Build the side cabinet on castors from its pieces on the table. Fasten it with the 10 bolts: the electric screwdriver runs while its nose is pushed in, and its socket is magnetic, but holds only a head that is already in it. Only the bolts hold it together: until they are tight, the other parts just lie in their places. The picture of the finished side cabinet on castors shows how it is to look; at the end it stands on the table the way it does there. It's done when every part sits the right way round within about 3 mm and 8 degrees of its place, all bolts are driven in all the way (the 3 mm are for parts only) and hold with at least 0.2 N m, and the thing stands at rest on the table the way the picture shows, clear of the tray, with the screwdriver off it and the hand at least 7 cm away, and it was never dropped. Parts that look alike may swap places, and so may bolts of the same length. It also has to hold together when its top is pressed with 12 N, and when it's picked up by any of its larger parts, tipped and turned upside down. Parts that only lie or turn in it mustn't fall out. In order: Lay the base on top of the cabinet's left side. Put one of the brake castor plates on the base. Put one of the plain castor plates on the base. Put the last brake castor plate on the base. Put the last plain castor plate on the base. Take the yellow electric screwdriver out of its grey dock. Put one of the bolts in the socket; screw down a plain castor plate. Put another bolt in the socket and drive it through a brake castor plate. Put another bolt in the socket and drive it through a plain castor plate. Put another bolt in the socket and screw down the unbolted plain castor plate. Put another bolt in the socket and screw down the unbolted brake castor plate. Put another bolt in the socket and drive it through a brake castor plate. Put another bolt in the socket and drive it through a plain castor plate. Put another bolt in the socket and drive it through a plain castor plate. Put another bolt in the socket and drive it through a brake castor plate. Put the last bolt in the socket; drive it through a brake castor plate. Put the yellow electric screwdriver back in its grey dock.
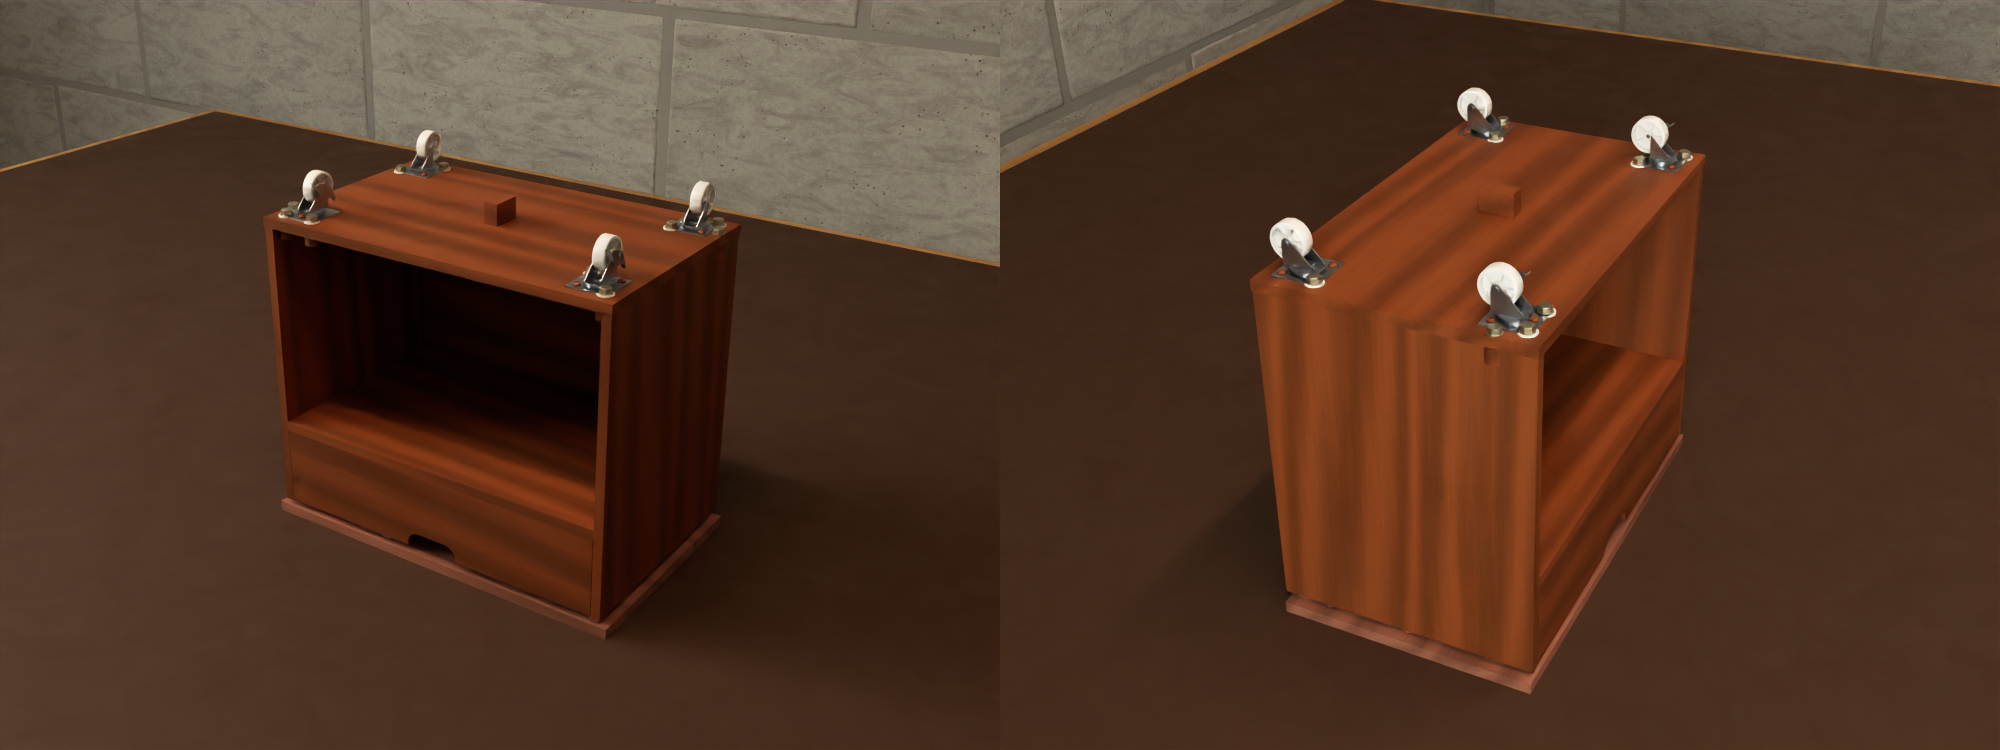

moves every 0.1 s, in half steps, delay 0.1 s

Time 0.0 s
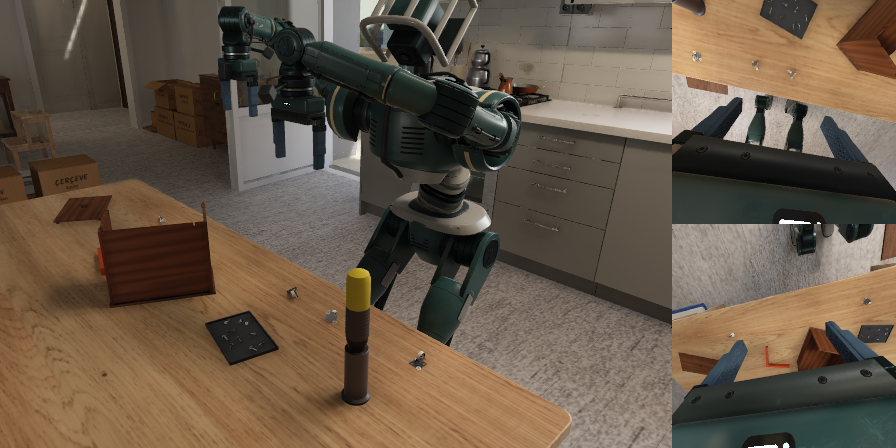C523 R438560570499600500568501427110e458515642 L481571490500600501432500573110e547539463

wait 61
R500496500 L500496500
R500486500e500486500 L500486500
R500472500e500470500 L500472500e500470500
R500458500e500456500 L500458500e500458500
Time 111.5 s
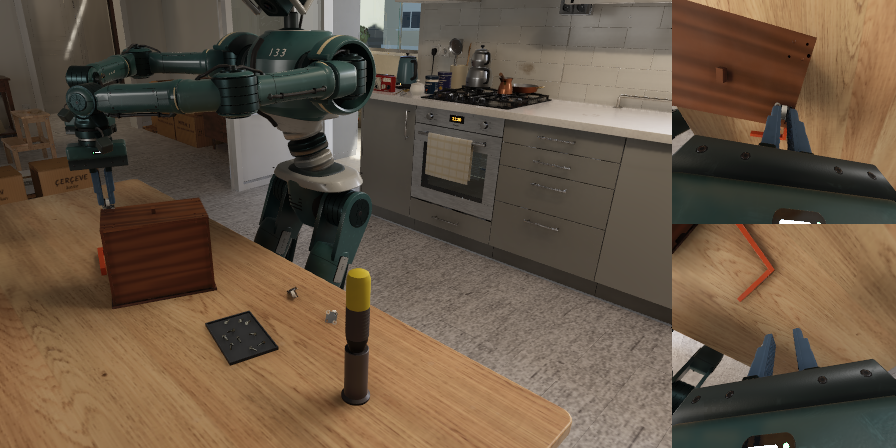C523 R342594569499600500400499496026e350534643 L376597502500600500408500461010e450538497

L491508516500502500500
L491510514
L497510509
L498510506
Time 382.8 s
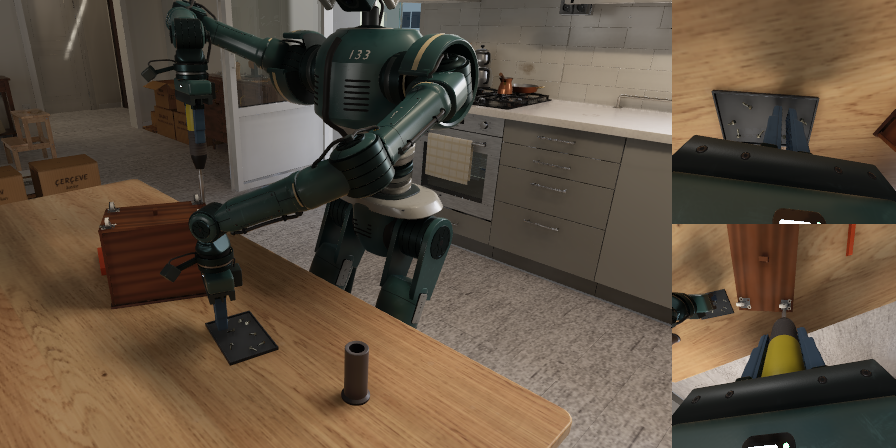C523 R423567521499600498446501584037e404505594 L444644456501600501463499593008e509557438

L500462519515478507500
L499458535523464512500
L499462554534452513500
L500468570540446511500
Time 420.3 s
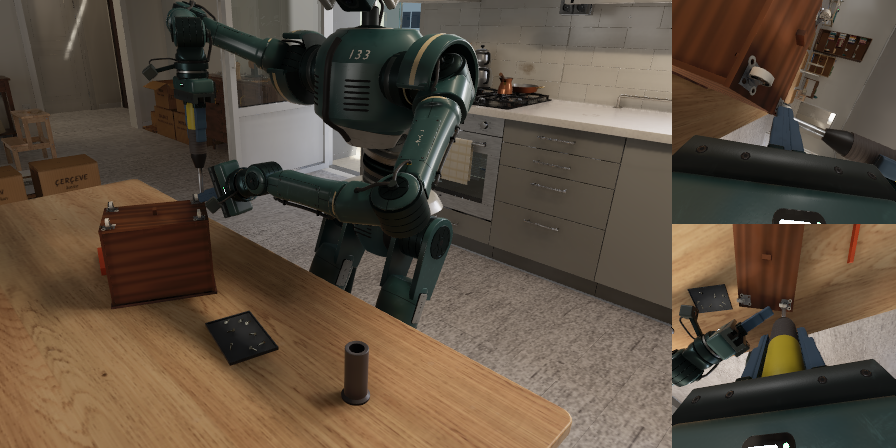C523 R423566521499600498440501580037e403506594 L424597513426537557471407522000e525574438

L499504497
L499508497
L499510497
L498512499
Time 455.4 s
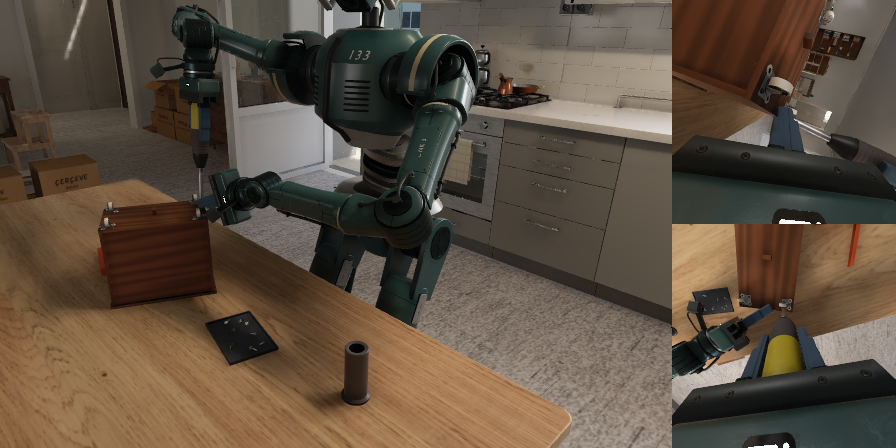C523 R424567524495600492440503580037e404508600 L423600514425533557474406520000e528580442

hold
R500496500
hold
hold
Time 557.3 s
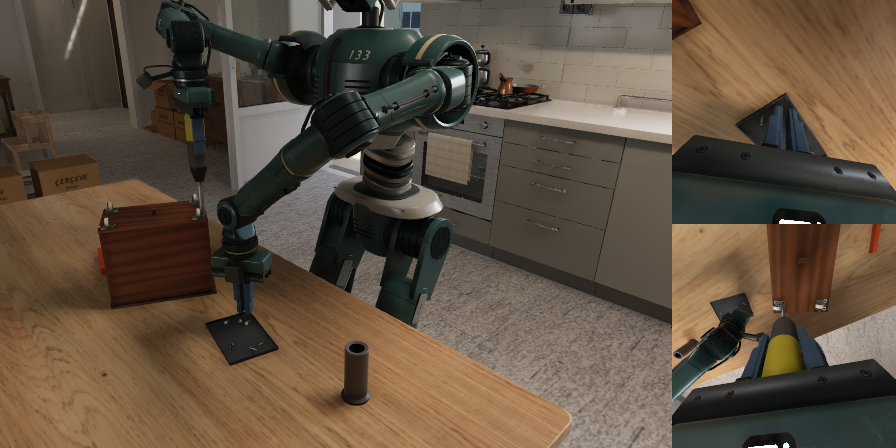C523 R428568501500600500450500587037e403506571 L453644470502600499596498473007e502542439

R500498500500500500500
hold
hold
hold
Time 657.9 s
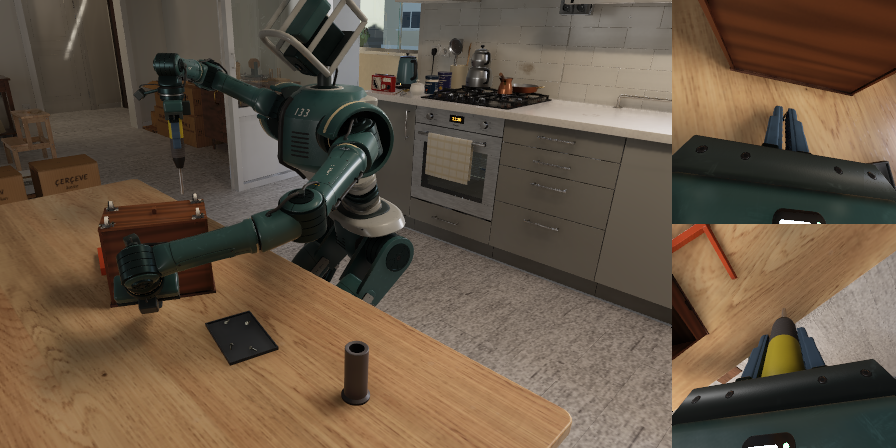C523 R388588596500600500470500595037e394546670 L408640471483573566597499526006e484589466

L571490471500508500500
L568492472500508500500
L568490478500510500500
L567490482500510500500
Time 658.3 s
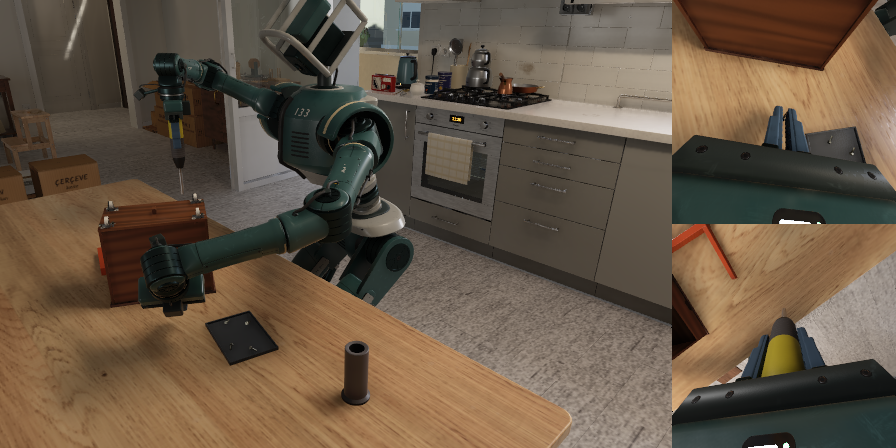C523 R388588596500600500470500595037e394546670 L423638465487573567598499520006e496587462

L568492480501508498500
L568494478501508498500
L569498477500508500500
L569502477502508501500
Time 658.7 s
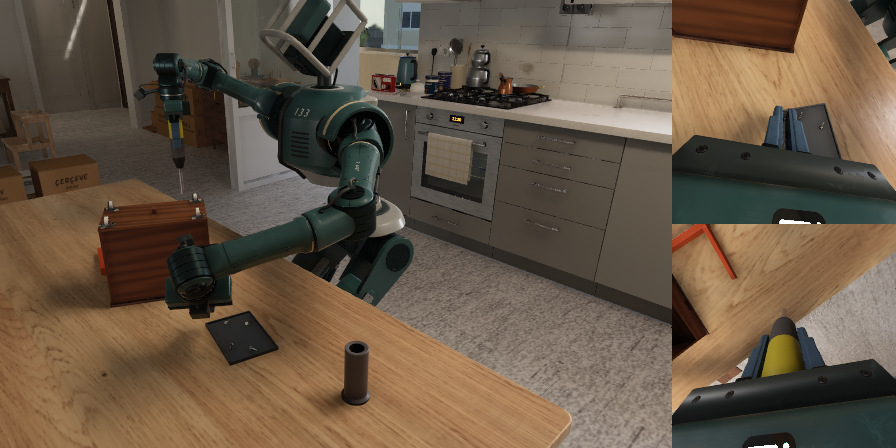C523 R388588596500600500470500595037e394546670 L438636461491573567599499514006e507585460

L566512478502508501500
L557522481500508500500
L535528489501506498500
L516528495501504498500
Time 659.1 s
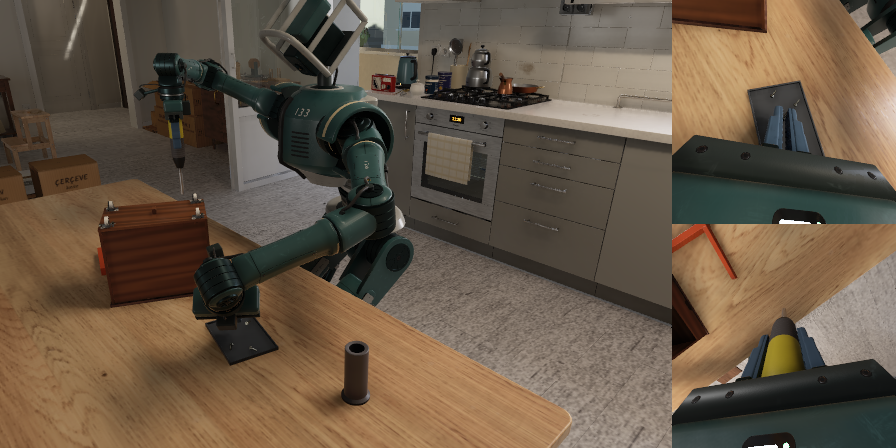C523 R388588596500600500470500595037e394546670 L451640456495573568600499508006e515584459

L504516499
hold
L500500500
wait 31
L500502500
L500506500
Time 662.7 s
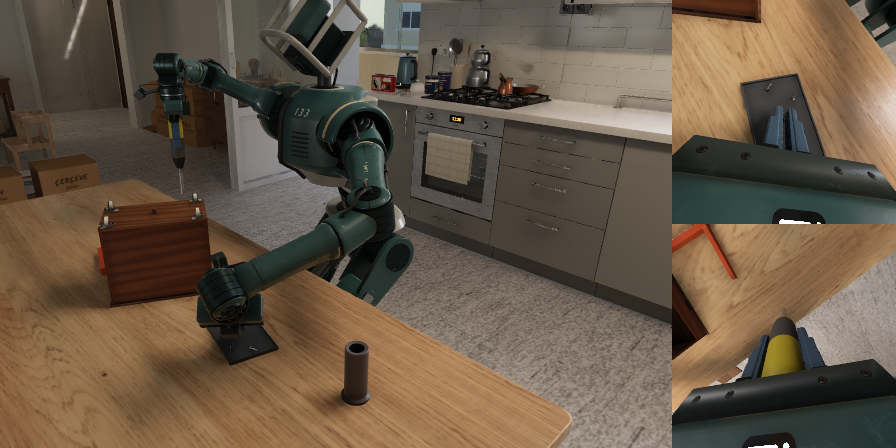C523 R388588596500600500470500595037e394546670 L452643456496573569600499507006e515585460

L501510503
L502512501
L502510501
L500506500
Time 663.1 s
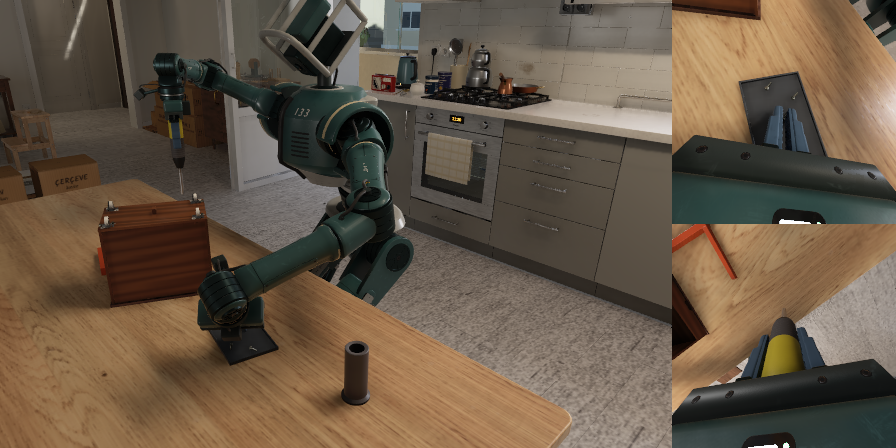C523 R388588596500600500470500595037e394546670 L453644456496573569600499507006e515586460

L500504500500500500506
hold
hold
hold
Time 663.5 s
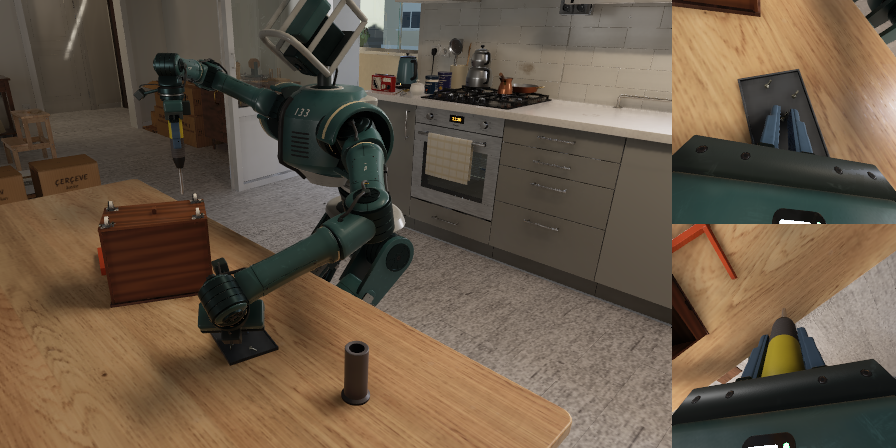C523 R388588596500600500470500595037e394546670 L453646456496573569600499507012e515586460

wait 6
L502496501
L503490499
L501478496
L497468495
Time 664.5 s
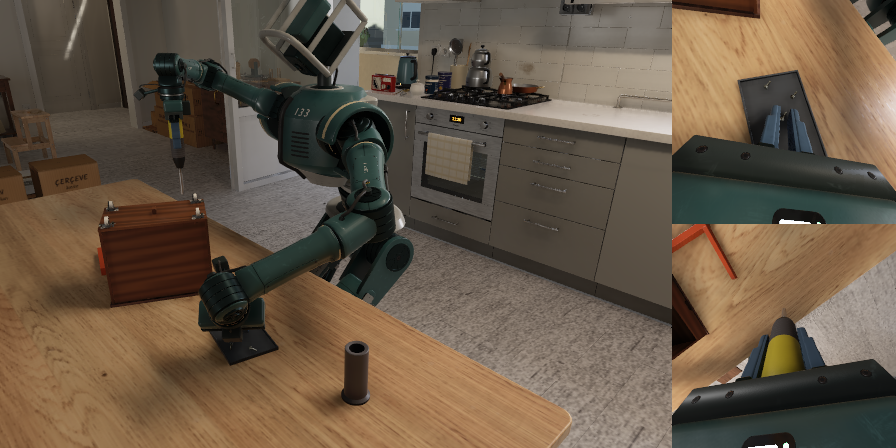C523 R388588596500600500470500595037e394546670 L453644456496573569600499507012e515586460

L497464495
L501464496
L503476497
L501490498
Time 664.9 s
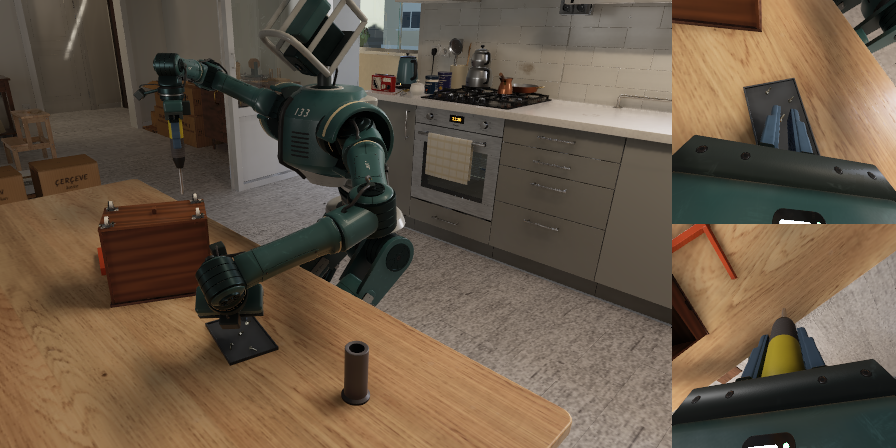C523 R388588596500600500470500595037e394546670 L453636455496573568600499507012e516584459

hold
hold
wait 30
R500496500
R500488500
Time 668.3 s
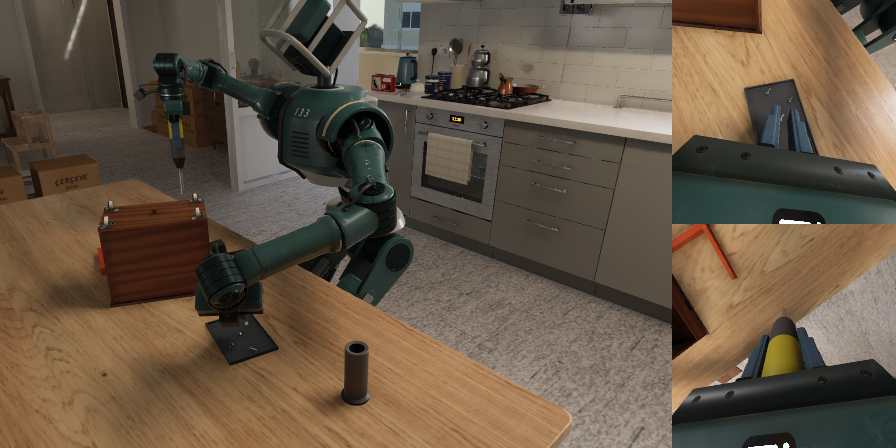C523 R388588596500600500470500595037e394546670 L453636455496573569600499507012e516583459

R500476500
R502464501
R504456501
R502462501
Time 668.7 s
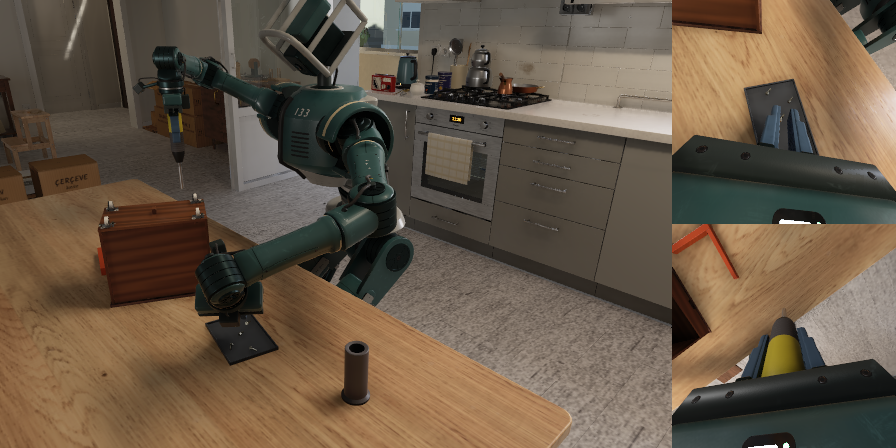C523 R388582596500600500470500595037e395545669 L453636455496573569600499507012e516583459

R500474500
R500486500
hold
hold
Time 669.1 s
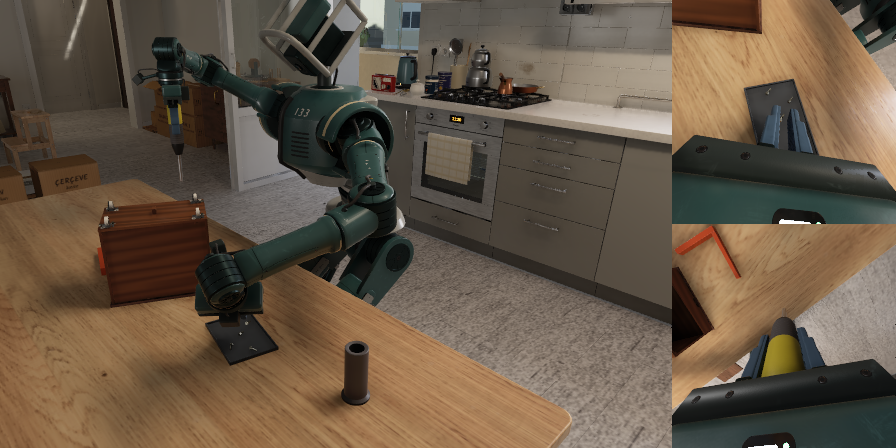C523 R388578596500600500470500595037e395543668 L453636455496573569600499507012e516583459

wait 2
R500492500 L500496500
R500482500e502482501 L500486500e503480499
R501468498e502466501 L502470501e502464501
R502456501e500456500 L502458501e500456500
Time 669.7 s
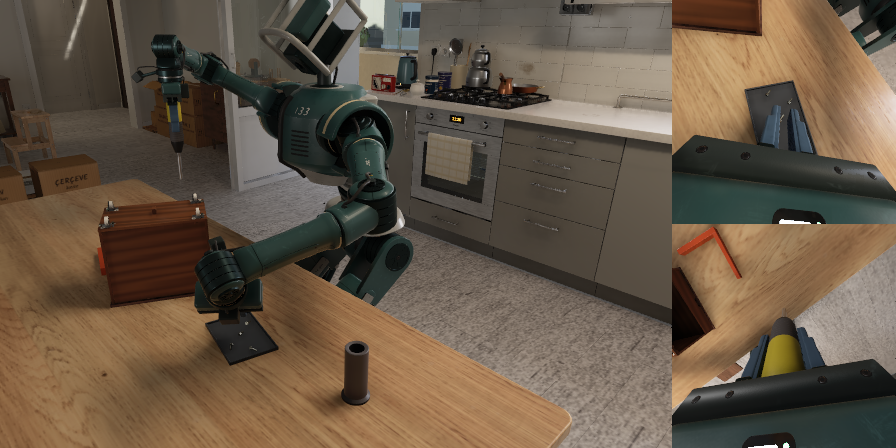C523 R388575596500600500470500595037e395541668 L453633455496573569600499507012e516582459

R500448500e499448502 L500452500e500450500
R500440500e500440500 L500444500e500442500
R500434500e497434501 L500436500e500436500
R502430501e496432501 L500434500e499432502
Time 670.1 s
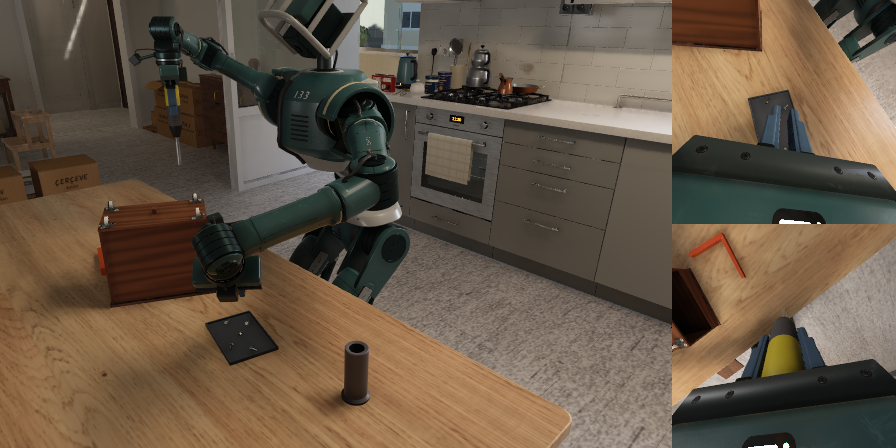C523 R388564596500600500470500595037e396530668 L453622455496573569600499507012e516570459

R500432500e493430502 L501436498e499434504
R500438500e491432503 L500440500e499440504
R500444500e488438504 L502446501e498446506
R502454501e484446505 L500456500e498454506
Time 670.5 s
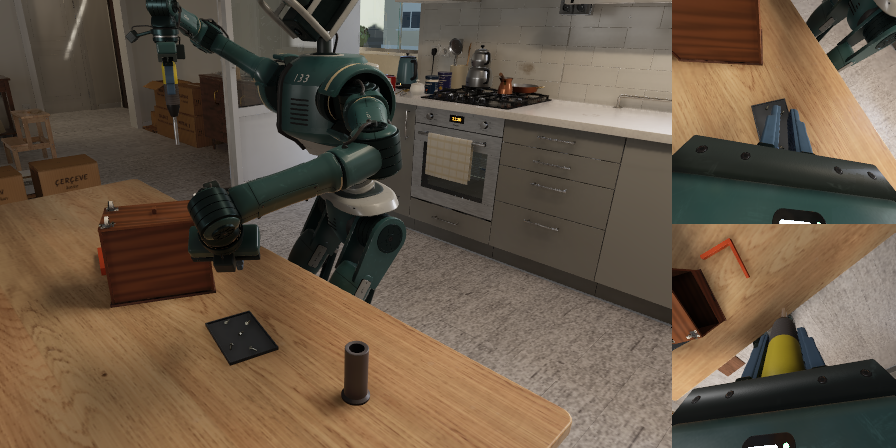C523 R388550596500600500470500595037e397517668 L453608455496573569600499507012e516556458

R502466501e484458505 L500468500e498468506
R500480500e484472505 L500482500
Re486486504 Le498494506
hold
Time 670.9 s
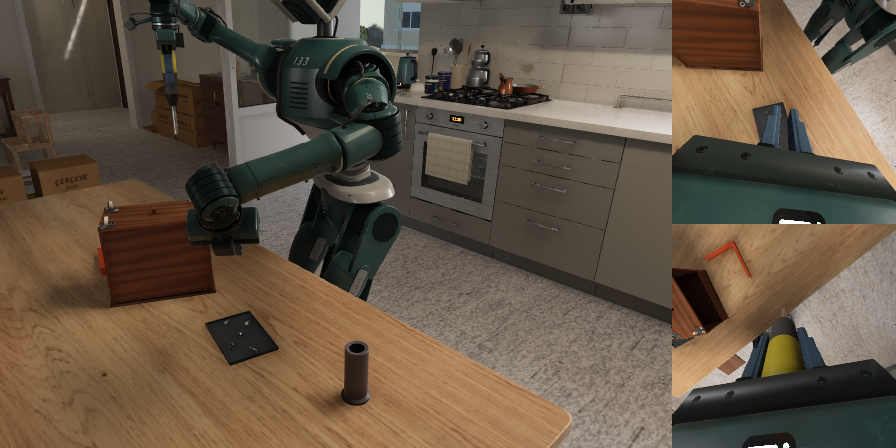C523 R388544596500600500470500595037e396509668 L453602455496573569600499507012e516548459

hold
hold
hold
hold
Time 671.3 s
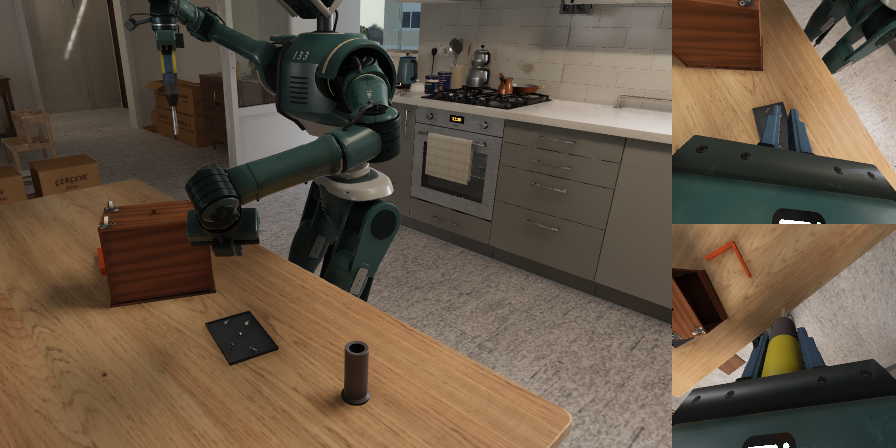C523 R388544596500600500470500595037e395508668 L453602455496573569600499507012e516549459

B500504503
B499512509
B497520515
B496525519
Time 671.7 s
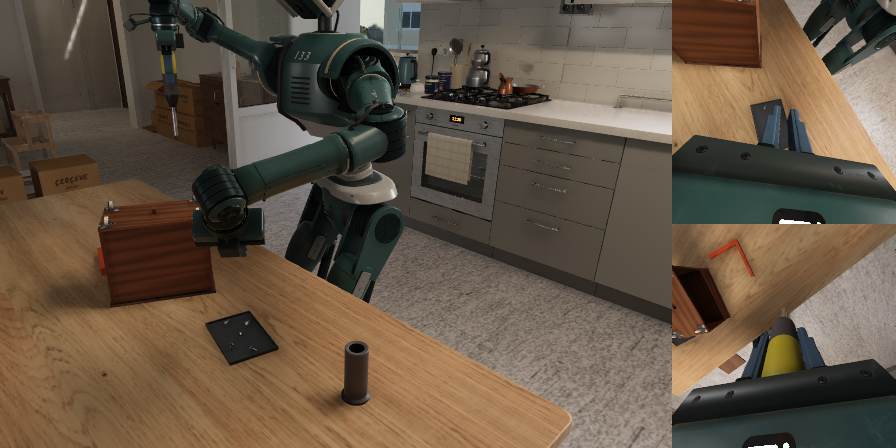C523 R389544592500600500469500595037e396508665 L457602452495573568600499509012e519549458

B496529522
B496531523
B496530522
B496527520
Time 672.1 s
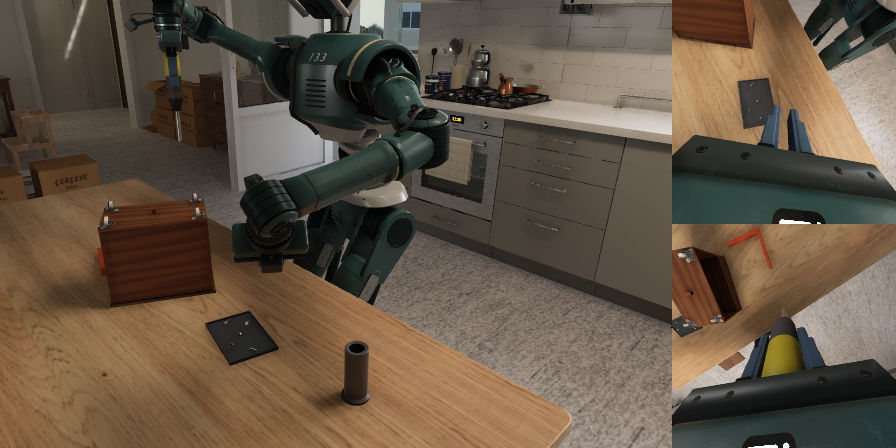C523 R398544574500600500462500593037e398508649 L474602438490573568599499516012e535549449

B497522517
B498515512
B499507506
B501504503
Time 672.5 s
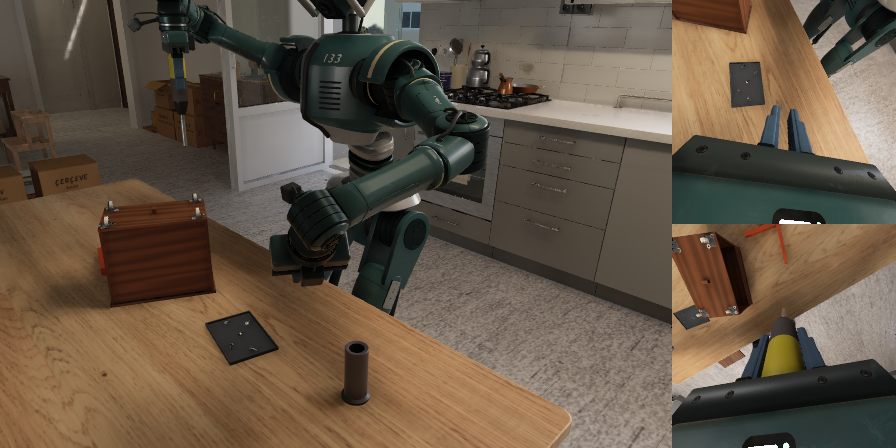C523 R404544562500600500458500591037e401508635 L487602430487573568598499520012e548549443

B503508506
B505516511
B507524517
B508529521
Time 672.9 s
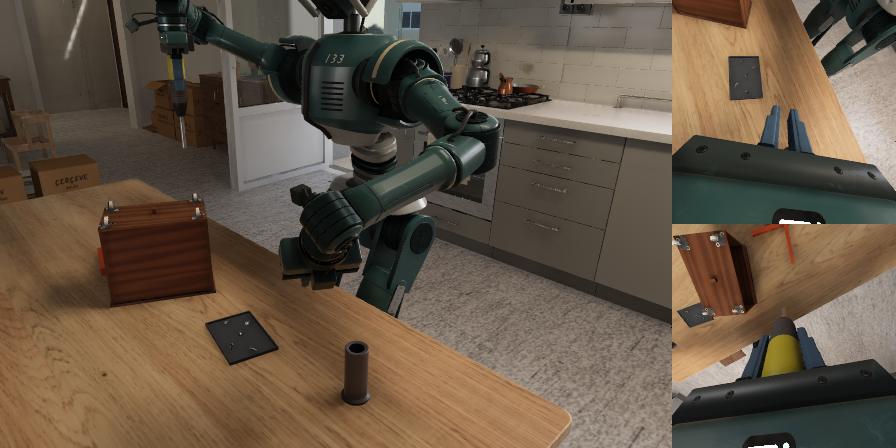C523 R405544555500600500456500590037e402508629 L491602425485573567597499523012e552549440

B509532523
B509532522
B508529521
B507525518
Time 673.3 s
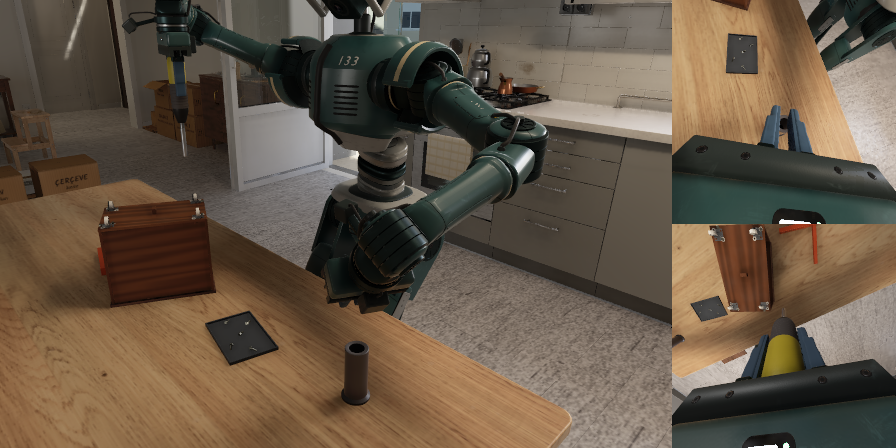C523 R412544534500600500450500587037e403508608 L506602410481573566596499529012e565549430

B505519514
B503512509
hold
hold
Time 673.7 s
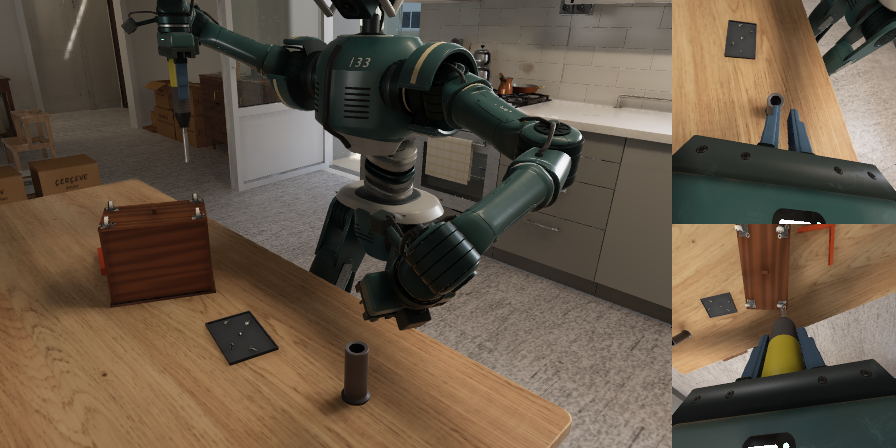C523 R416544522500600500447500585037e404508595 L515602403478572565594499533012e575549424

hold
hold
hold
hold
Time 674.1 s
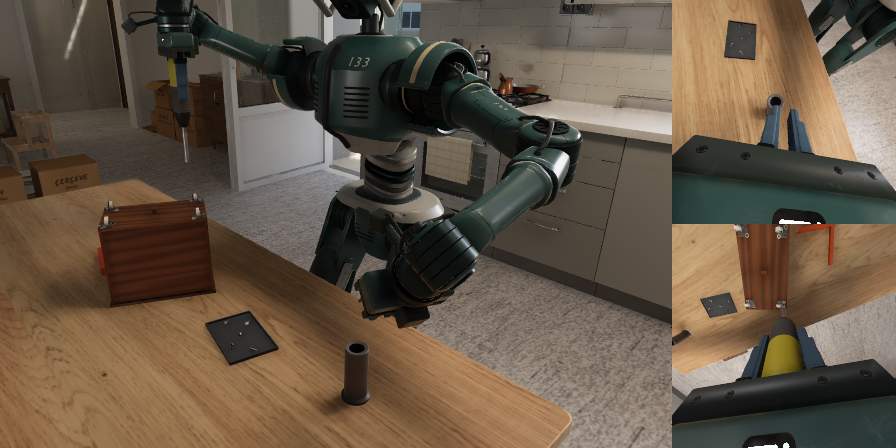C523 R416544523500600500447500585037e404508595 L515602403478573565595499533012e575549424

hold
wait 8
L500500500500500500496
R502500488 L493506508497502501500
R503504472 L483512520493504502500
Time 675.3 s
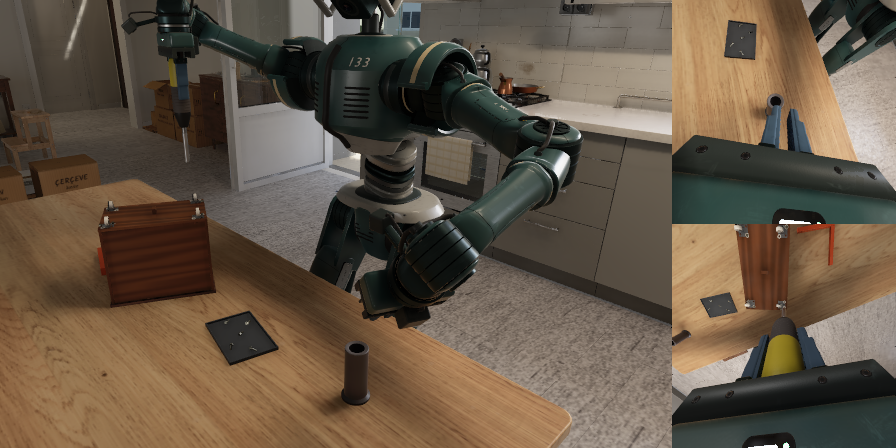C523 R416544523500600500447500585037e404508595 L515602403478573565595499533007e575549424

R506510449 L466526533486510504500
R508512431 L449538546479514506500
R508512414 L439544556475516504500
R508512406 L437542557473518504500
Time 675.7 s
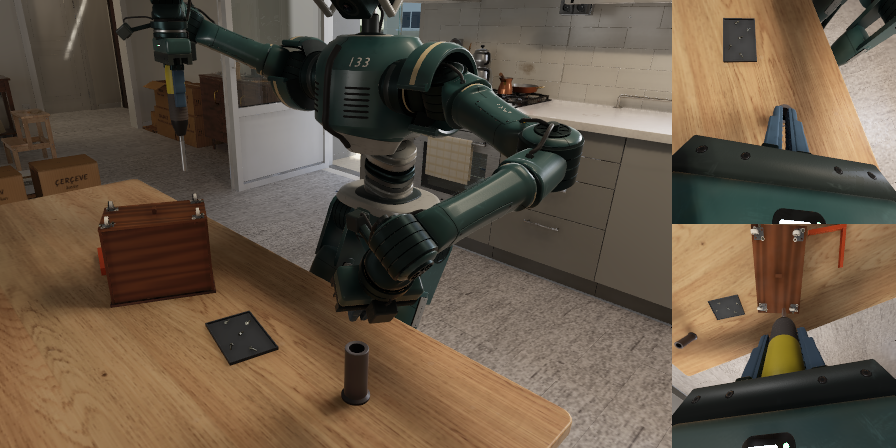C523 R417547510500600500447500585037e404507585 L506609412481580557597505524006e576550424

R509516404 L436544559473520504500
R510520406 L436546559475520504500
R510528413498498499500 L438544559475520504500
R508536418 L440540560474520502500
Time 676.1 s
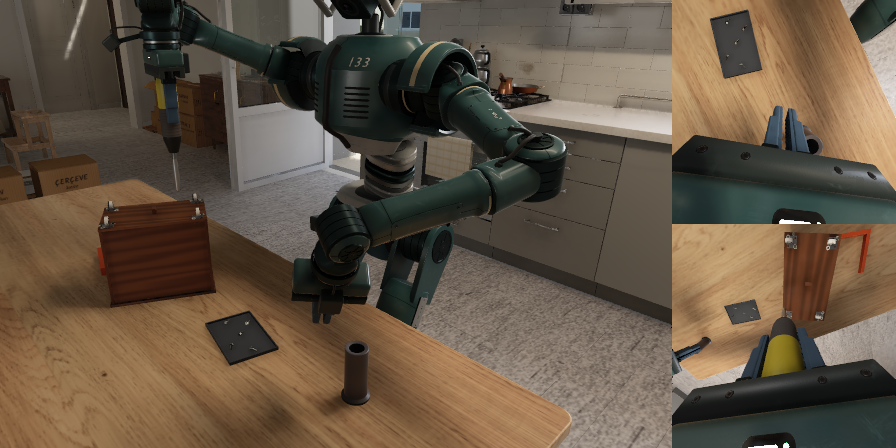C523 R419551490500600500446500584037e406507565 L492619425487589543599511507006e570553423

R504538444 L438542559475520500500
R501532473 L437544557477522501500
R501518492 L436544559477522501500
L433542562475522498500e413520507
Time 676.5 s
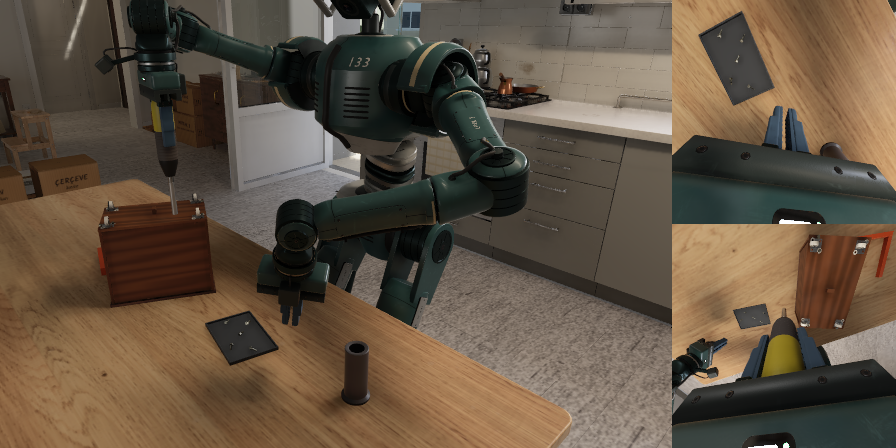C523 R420559479500600500446500584037e408510554 L478629437492596527599511489006e558558423

L432542564476522496500
L433544562478522497500
L439542558478522497500
L444538553478520495500
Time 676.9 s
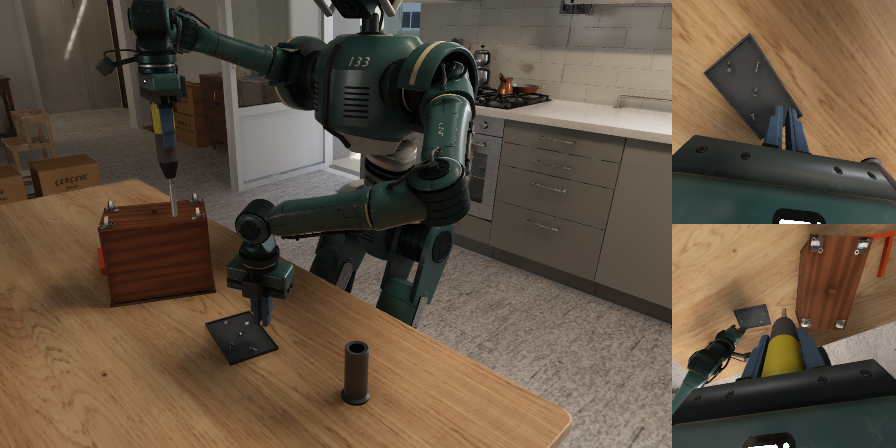C523 R420560479500600500446500584037e408510553 L464639451498599511595505471006e538564426

L456528542482516496500
L471518530488512498500
L484508516
hold
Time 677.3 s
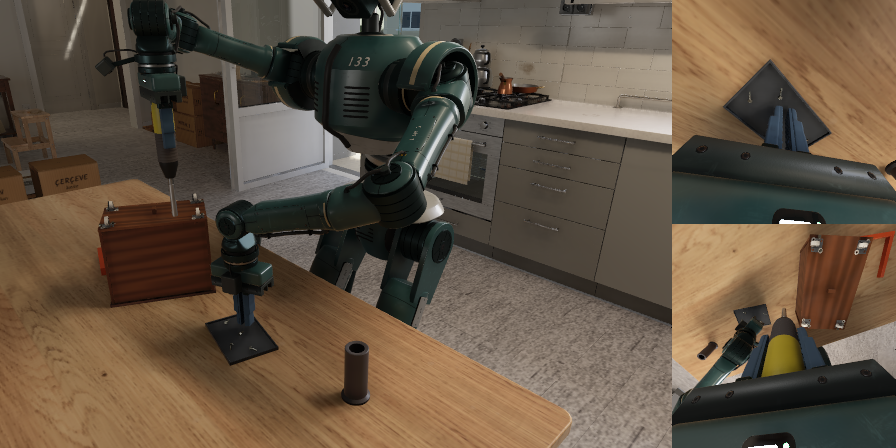C523 R420560479500600500446500584037e408510554 L455644459501600499592498460006e522567433

hold
hold
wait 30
L501502498500496500500
L499506491500486500500
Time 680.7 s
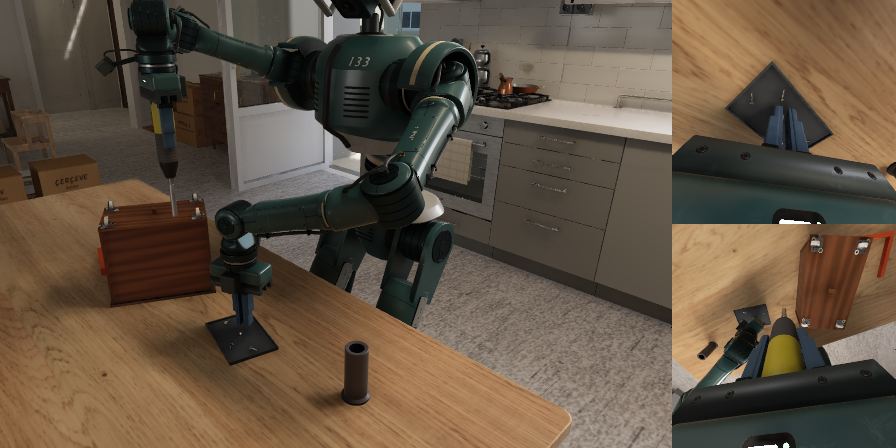C523 R420560479500600500446501584037e408510554 L455644459501600500592499460006e522568433

L496510486501480503500
L497514491501486503500
L499514496
L498510499
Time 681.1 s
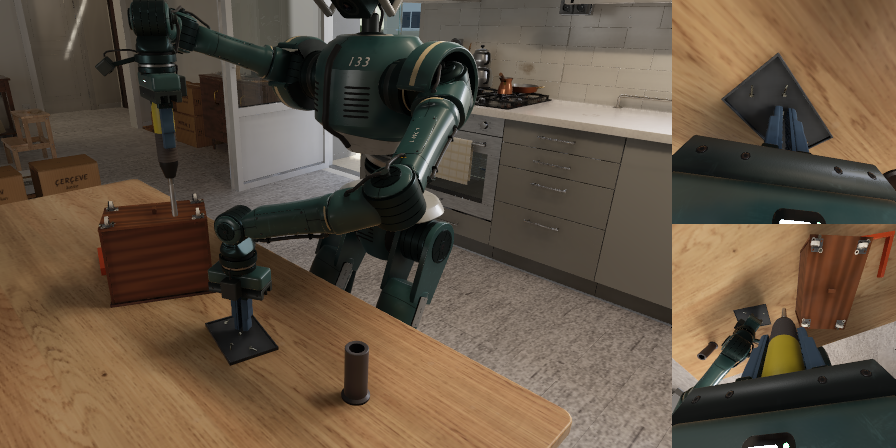C523 R420560479500600500446500584037e408510554 L454646457500600500595500470006e522569434

L500508500
L500506500
L501504498
L501504498
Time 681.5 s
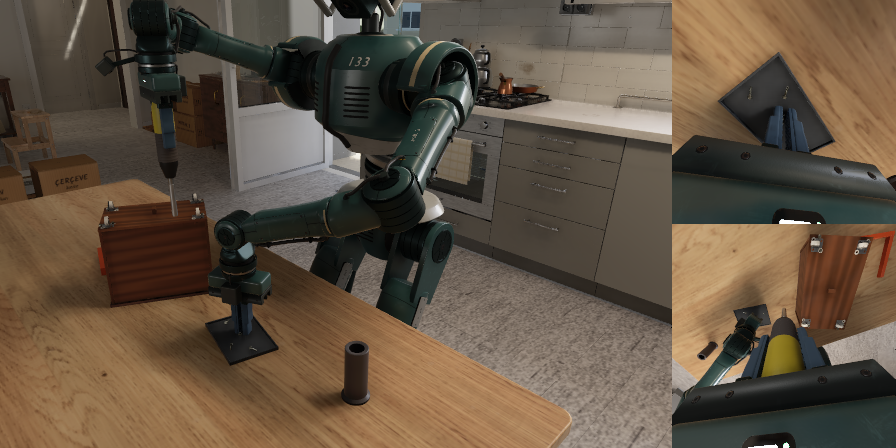C523 R420559479500600500446501584037e408510554 L454648457500600500595500470006e522570434

L501504498500500500494
hold
hold
hold
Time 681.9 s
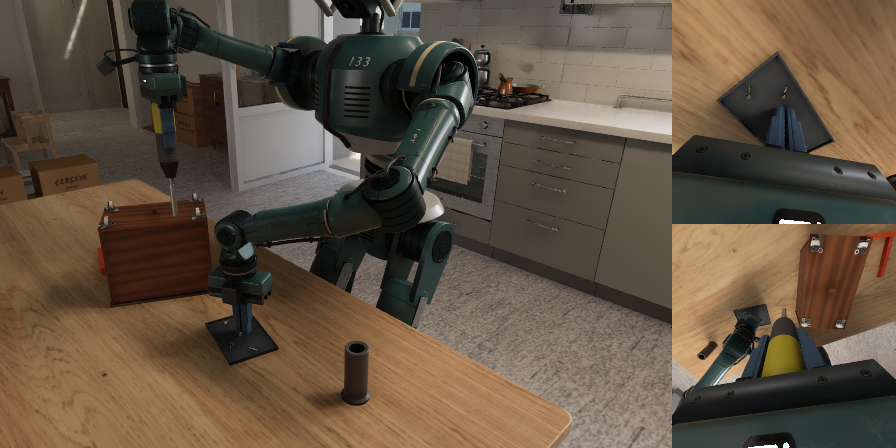C523 R420560479500600500446501584037e408510554 L454648457501600500596499470002e522570434

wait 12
L500502500500502500500
L499490502502504501500
L499476502505512504500
L492464504513530513500
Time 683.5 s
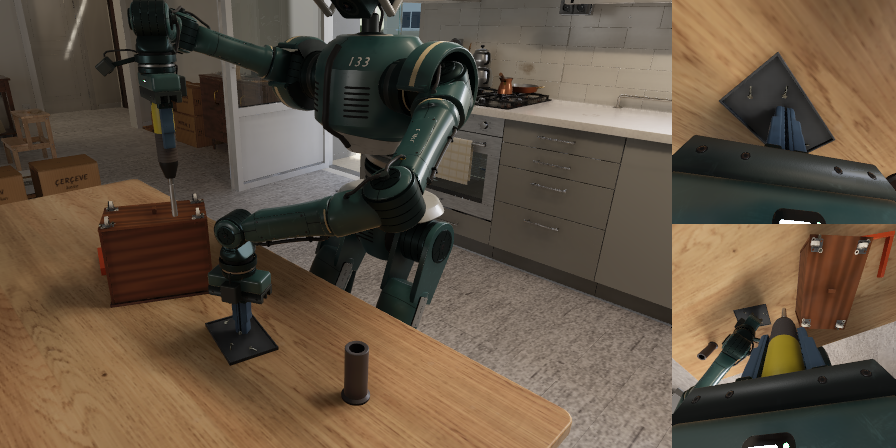C523 R420560479500600500446501584037e408511554 L454647457500600501595500468002e522569434

L484458509523548520500
L477454513527560528500
L470450513527564534500
L467450516523564539500
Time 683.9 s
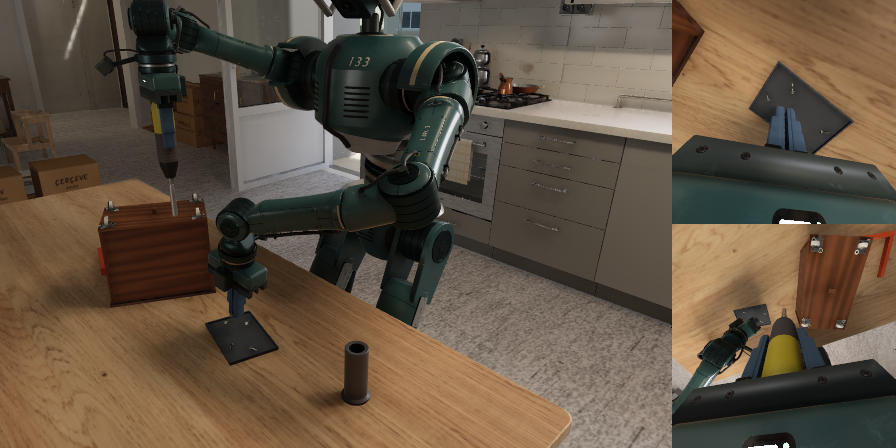C523 R420560479500600500446501584037e408510554 L450637459487597520574523437002e528567430

L466452518520564542500
L466454518518562548500
L465452518516558552500
L461452515513554555500
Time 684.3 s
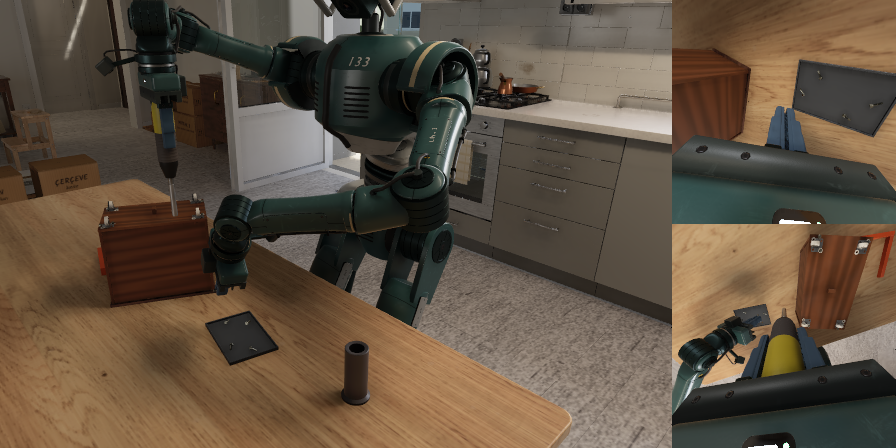C523 R420560479500600500446501584037e408510554 L442627463471585545526552418002e532568429

L461454515510552558500
L461454516508550564500
L461452516505546567500
L460452518504540569500
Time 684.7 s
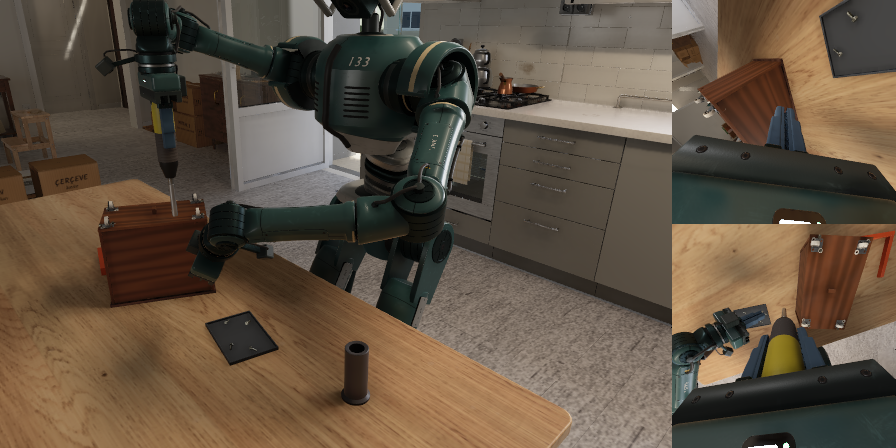C523 R420560479500600500446501584037e408510554 L434616467458564565469557424002e531573432

L460454520504536571500
L459458522501530572500
L460460525501526574500
L465468528499520567500
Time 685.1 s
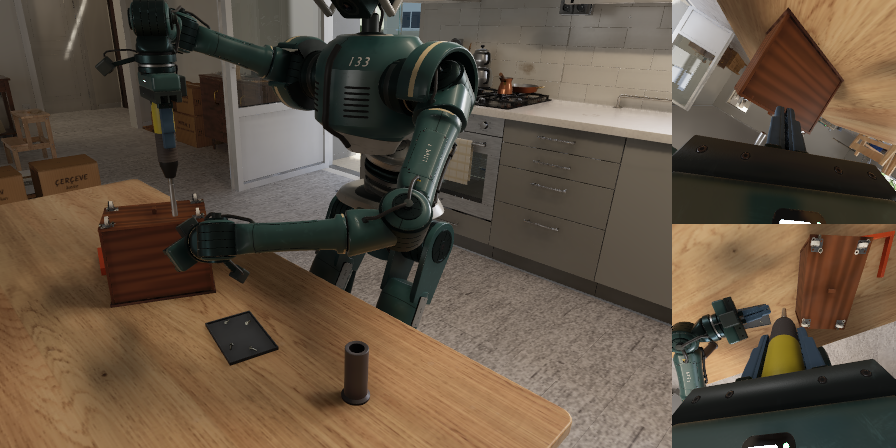C523 R420560479500600500446500584037e408510554 L424606471449536578427529439002e527580439

L471478530498514556500
L477490530499508535500
L482498528501502515500
L490502518
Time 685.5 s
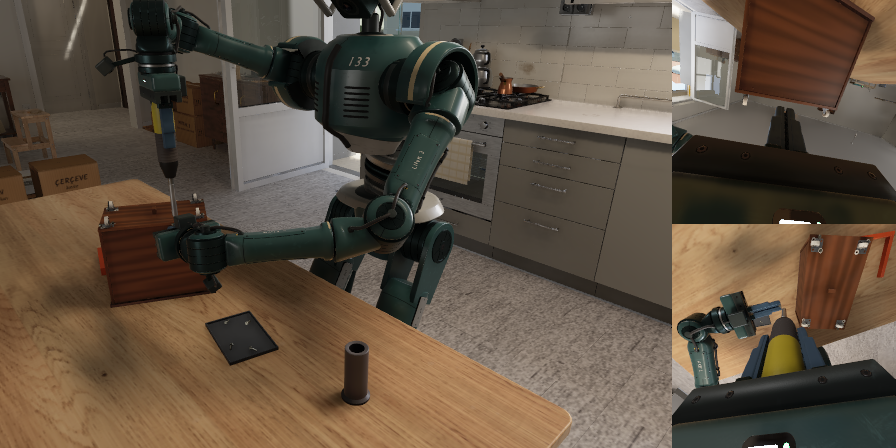C523 R420560479500600500446500584037e408510554 L418602478447518583416501446002e521585446

hold
L500500500
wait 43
R498500499
R494502498
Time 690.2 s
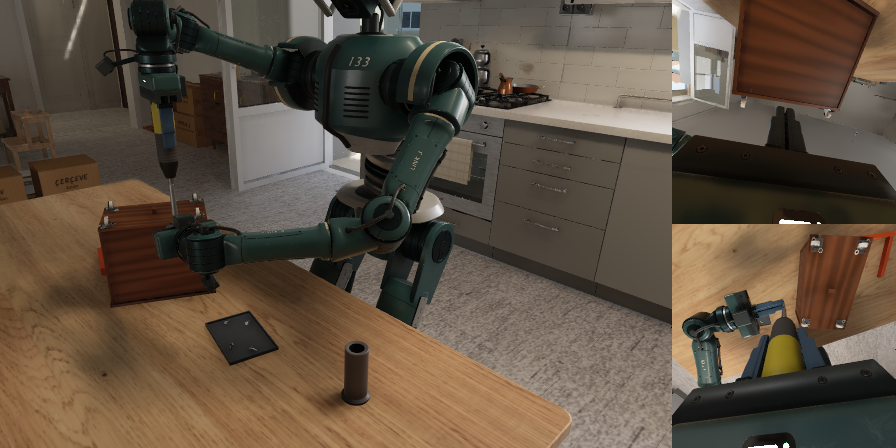C523 R420560479500600500446501584037e408510554 L417602479447517583416501446002e520586448

R492504497
R492506497
R494506498 L500498500
R496508499
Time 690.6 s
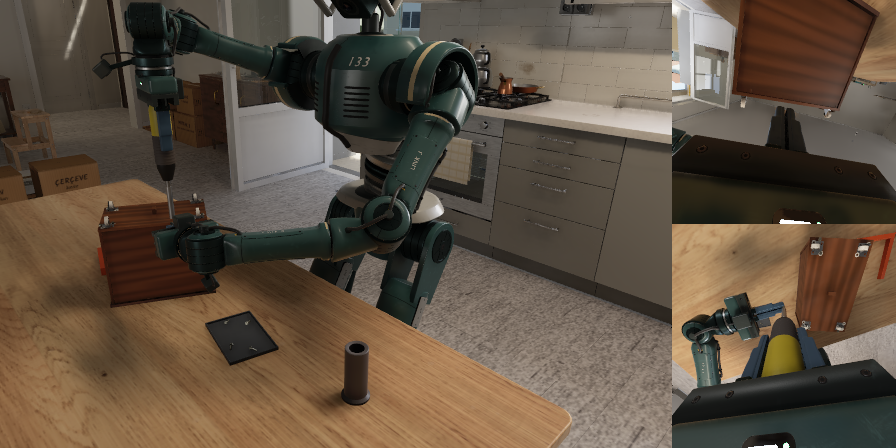C523 R418561479500600500446500584037e408511553 L417602479447517583416501446002e520586448

R498510499
R500508500
R500506500 L502498501499500502500
R502508501
